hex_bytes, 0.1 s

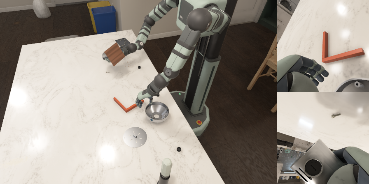R -219 717 1093, -84 -49 -24, -17 65 -74, 37, tips 13 14 103, 17 65 104, 4 62 104, -11 64 101. L 34 760 683, 13 99 -3, 97 -13 -22, 34, tips 13 -16 104, 18 -62 105, 3 -63 105, -10 -63 102. Base. Camera 1613, 0 70 71, 100 1 0

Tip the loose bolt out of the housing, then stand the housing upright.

7FA7FD8067FE78375ABB4800800800800800800800800800800800800800800800800800800950800800800800800800800800800800800800800800800
